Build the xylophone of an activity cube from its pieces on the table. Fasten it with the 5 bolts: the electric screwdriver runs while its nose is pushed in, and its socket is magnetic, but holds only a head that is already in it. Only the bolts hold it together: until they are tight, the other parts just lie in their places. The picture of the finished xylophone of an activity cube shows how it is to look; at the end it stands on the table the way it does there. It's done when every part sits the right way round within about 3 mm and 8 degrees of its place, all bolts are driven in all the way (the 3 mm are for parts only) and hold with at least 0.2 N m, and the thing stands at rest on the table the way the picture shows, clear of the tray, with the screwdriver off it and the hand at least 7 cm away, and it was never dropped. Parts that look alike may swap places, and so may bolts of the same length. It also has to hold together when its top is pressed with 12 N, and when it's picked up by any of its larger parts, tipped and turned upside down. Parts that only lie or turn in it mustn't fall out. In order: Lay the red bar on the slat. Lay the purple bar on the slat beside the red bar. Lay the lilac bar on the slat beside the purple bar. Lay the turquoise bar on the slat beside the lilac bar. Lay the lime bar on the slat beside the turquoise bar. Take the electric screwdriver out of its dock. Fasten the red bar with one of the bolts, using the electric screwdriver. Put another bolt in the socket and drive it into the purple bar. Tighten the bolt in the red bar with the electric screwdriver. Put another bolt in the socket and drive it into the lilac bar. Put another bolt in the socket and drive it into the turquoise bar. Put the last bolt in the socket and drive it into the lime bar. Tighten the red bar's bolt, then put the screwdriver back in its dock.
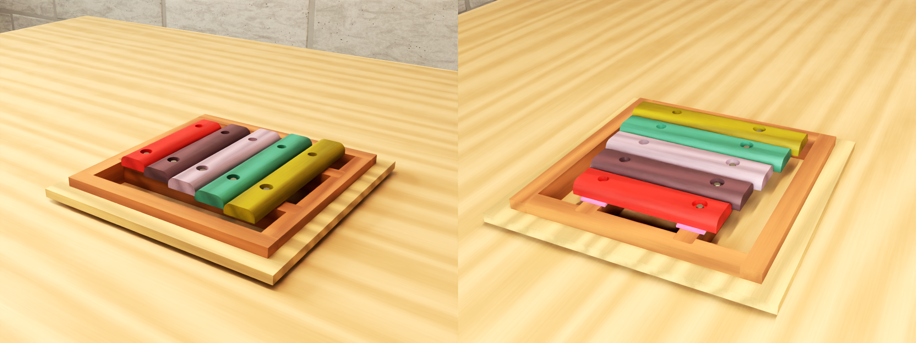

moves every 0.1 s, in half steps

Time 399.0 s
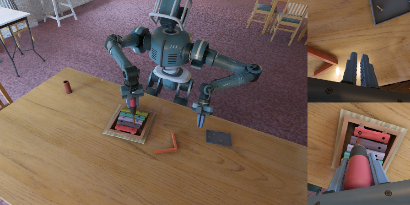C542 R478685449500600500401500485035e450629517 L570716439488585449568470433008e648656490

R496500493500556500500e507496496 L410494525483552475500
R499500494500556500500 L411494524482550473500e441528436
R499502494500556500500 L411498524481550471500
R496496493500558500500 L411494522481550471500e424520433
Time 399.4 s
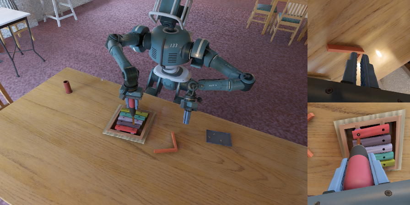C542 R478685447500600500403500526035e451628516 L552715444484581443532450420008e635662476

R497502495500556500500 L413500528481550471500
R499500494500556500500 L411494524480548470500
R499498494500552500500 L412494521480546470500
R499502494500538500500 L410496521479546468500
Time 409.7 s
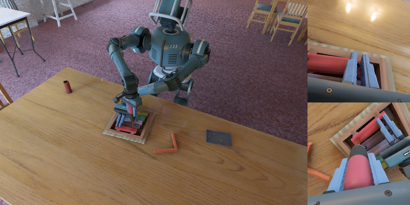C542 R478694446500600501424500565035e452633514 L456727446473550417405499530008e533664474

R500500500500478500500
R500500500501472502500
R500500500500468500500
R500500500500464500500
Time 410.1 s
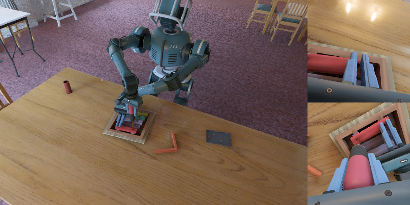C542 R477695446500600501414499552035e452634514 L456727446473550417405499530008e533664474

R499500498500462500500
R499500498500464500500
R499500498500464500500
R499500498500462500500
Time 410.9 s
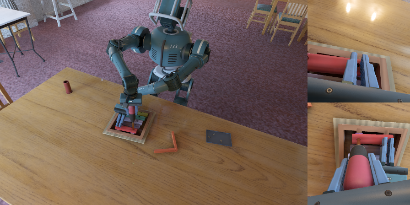C542 R477695445500600501400500496035e451636514 L456727446473550417405499530008e533664474

R500498500501462502500
R500498500500462500500
R499498498500464500500
R499498498500464500500
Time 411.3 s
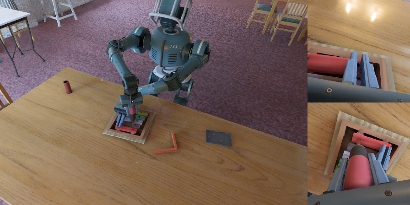C542 R477696445500600501405500468035e451636514 L456727446473550417405499530008e533664474

R499498498501462502500
R499498498500464500500
R500498500500470500500
R500498500500478500500e498494501
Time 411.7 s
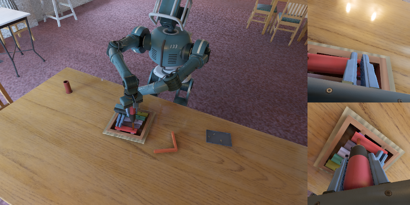C542 R476696445500600501415500447035e451637513 L456727446473550417405499530008e533664474

R500498500500488500500
R500498500500496500500
hold
hold
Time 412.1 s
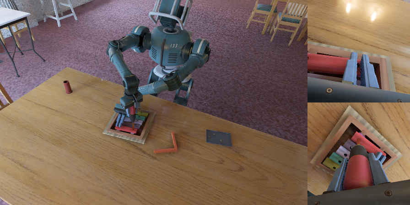C542 R477696445500600501420500440035e451636513 L456727446473550417405499530008e533664475

hold
hold
hold
hold
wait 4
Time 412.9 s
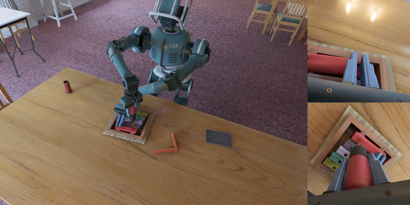C542 R477696445500600501420500441035e451636513 L456727446473550417405499530008e533664475

hold
hold
hold
hold
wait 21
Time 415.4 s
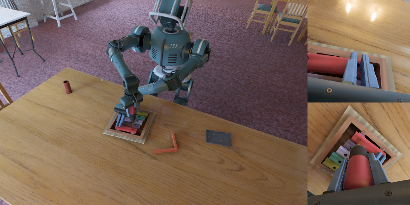C542 R477696445500600501420500441035e451636513 L456727446473550417405499530008e533664475

hold
hold
hold
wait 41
R499498498500494500500
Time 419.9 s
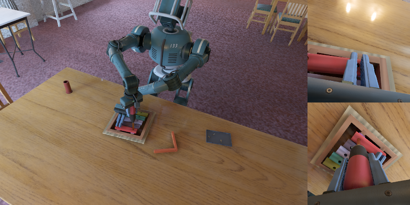C542 R477696445500600501420500440035e451636513 L456727446473550417405499530008e533664475

R499498498500486500500
R499498498500474500500
R499498498500466500500
R499498498500464500500
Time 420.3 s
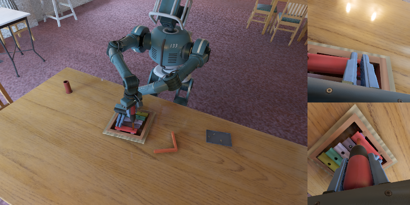C542 R477696444500600501433501425035e452637513 L456727446473550417405499530008e533664475

R500498500499462498500
R500498500499462498500
R500498500500462500500
R500498500500462500500
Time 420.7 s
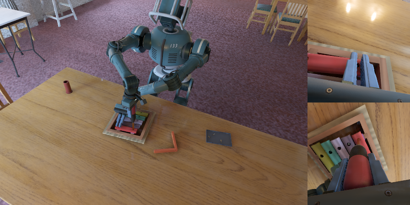C542 R477696444500600501457501410035e451638513 L456727446473550417405499530008e533664475

R500498500500462500500
R500498500499462498500
R500498500500462500500
R500498500500462500500
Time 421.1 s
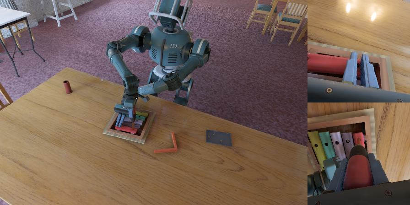C542 R477696444500600500484500401035e450638514 L456727446473550417405499530008e533664475

R500498500500462500500
R500498500501462497500
R500498500502462499500
R500498500502462499500
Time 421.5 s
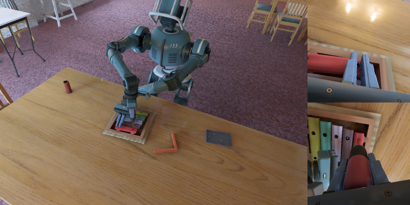C542 R477696443500600500513500401035e450639514 L456727446473550417405499530008e533664475

R500498500500462500500
R500498500501462497500
R500498500502462499500
R500498500502462499500
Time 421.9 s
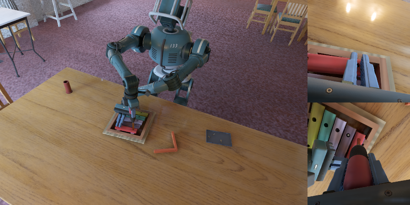C542 R477696443500600501540500408035e450639514 L456727446473550417405499530008e533664475

R500498500500462500500
R500498500502462499500
R500498500502462499500
R500498500500462500500
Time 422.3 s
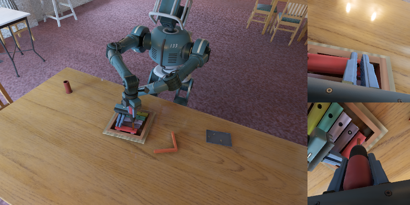C542 R478696443500600501564500423035e450640514 L456727446473550417405499530008e533664475

R500498500500462500500
R500498500502462499500
R500498500502462499500
R500498500500462500500
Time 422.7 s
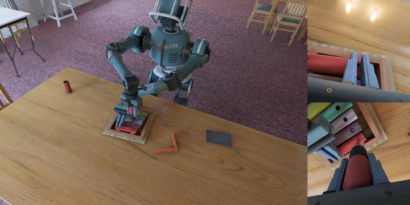C542 R478696443500600501583500445035e449640514 L456727446473550417405499530008e533664475

R500498500500460500500
R500498500500456500500
R500498500500450500500
R500498500500462500500
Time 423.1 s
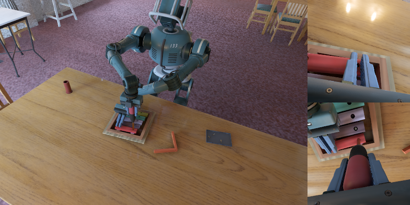C542 R479696443500600501597500475035e449641514 L456727446473550417405499530008e533664475

hold
R500498500500496500500
hold
hold
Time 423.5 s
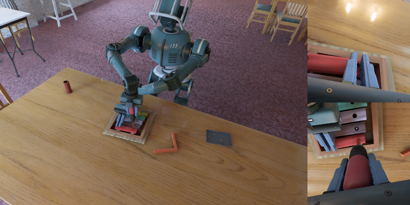C542 R479696443500600500598500479035e449641514 L456727446473550417405499530008e533664475

hold
hold
hold
hold
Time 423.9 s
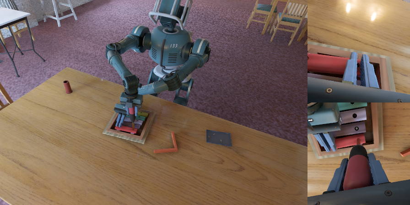C542 R479696443500600500598500479035e449641514 L456727446473550417405499530008e533664475

hold
hold
hold
hold
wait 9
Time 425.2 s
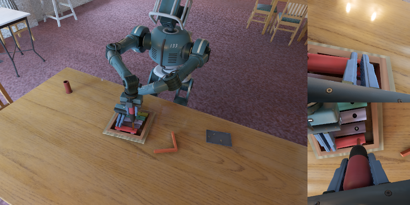C542 R479696443500600500598500479035e449641514 L456727446473550417405499530008e533664475

hold
hold
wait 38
L501506502
R502498499
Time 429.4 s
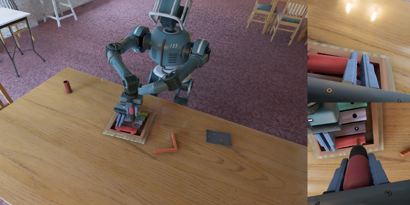C542 R479696443500600501598500479035e449641514 L456727447473550417405499530008e533664475

L502504504
hold
L502504504
hold
hold
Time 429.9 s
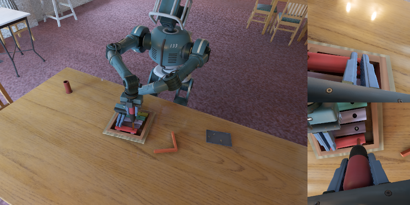C542 R479696443500600501598500479035e449641514 L456727447473550418405499530008e533664475

L502506504
hold
L502506504
L502506504
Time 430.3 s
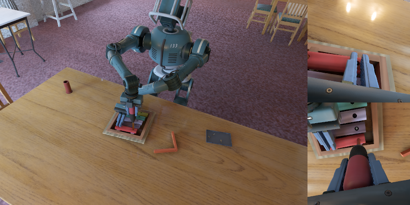C542 R479696443500600501598500479035e449641514 L456727447473550417405499530008e533664475

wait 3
L501508502
hold
hold
R502498499501500497500
hold
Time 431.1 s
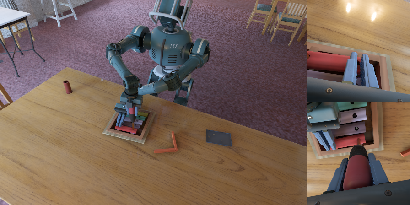C542 R479696443500600501598500479035e449641514 L456727448473549417405499530008e533664475

hold
hold
hold
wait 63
R500498500 L501504502
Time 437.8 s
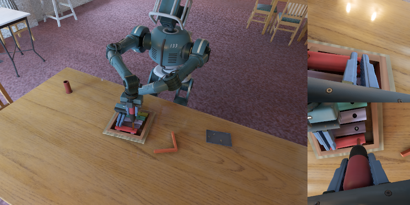C542 R479696443500600501598501479035e449641513 L456727448473549417405499530008e533664475

R498498501 L501500502
L499498498
R498498501499500498500 L497496495
L497496490
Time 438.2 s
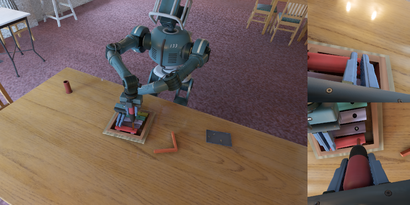C542 R478696443501600501598499479035e449641514 L456727447473550418405499530008e533663475

L496498488
L498500487
L499502489
L497504490
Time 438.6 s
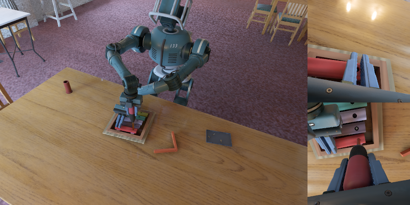C542 R478696443501600501598499479035e448641514 L456727444474551418405499530008e533663474

L497506495
L499506498
L500504500
L500504500
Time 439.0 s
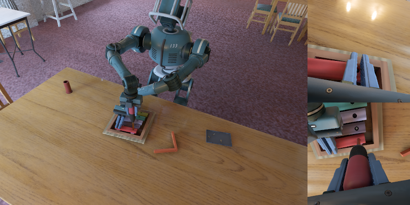C542 R478696443501600501598499479035e448641514 L455728444474550418405499530008e533664475

hold
L501502502
L502502504
hold
L503502505
hold
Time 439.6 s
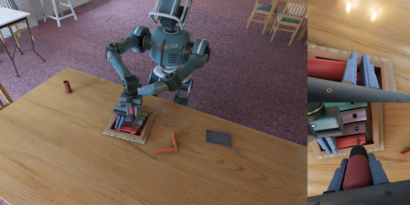C542 R478696443501600501598499479035e448641514 L456728444473550418405499530008e533664475

L501504506
L502504508
L502502508
hold
